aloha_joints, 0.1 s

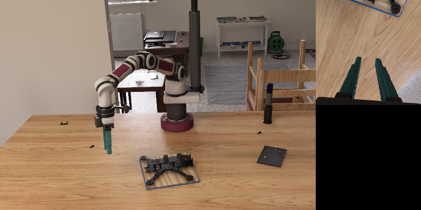R joints 24 58 43 -28 89 14, 515 -239 156, 5 -5 -100, 90 44 3, 31. Camera 1703 94 830, -92 -10 -38, -9 99 -6
[0.426, 1.012, 0.753, -0.482, 1.557, 0.236, 0.39]

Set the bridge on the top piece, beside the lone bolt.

[0.519, 1.026, 0.743, -0.474, 1.542, 0.176, 0.38]
